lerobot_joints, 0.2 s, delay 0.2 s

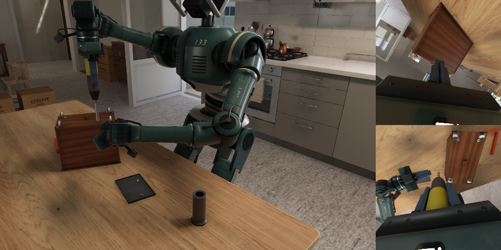R joints 109 22 -90 81 -73 100 70, 492 -78 367, 0 0 -100, -17 -99 0, 37. L joints 53 23 -58 73 -63 64 -55, 499 -28 174, -16 -91 -38, 94 -3 -33, 2. Torso joints 407. Base. Camera 881 823 577, -62 -68 -38, -74 67 1
{"right_j1.pos": 109.1, "right_j2.pos": 21.6, "right_j3.pos": -90.0, "right_j4.pos": 80.7, "right_j5.pos": -73.5, "right_j6.pos": 99.7, "right_j7.pos": 70.3, "right_grip.pos": 34, "left_j1.pos": 52.8, "left_j2.pos": 23.5, "left_j3.pos": -58.4, "left_j4.pos": 72.6, "left_j5.pos": -62.6, "left_j6.pos": 64.1, "left_j7.pos": -55.3, "left_grip.pos": 2, "t1.pos": 407.2, "forward.pos": 0.0, "left.pos": 0.0, "turn_left.pos": 0.0}

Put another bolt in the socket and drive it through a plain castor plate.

{"right_j1.pos": 109.2, "right_j2.pos": 21.6, "right_j3.pos": -89.9, "right_j4.pos": 80.6, "right_j5.pos": -73.4, "right_j6.pos": 99.9, "right_j7.pos": 70.3, "right_grip.pos": 1, "left_j1.pos": 48.0, "left_j2.pos": 16.8, "left_j3.pos": -51.4, "left_j4.pos": 67.4, "left_j5.pos": -58.4, "left_j6.pos": 65.3, "left_j7.pos": -81.5, "left_grip.pos": 0, "t1.pos": 407.4, "forward.pos": -0.1, "left.pos": -0.2, "turn_left.pos": 0.0}
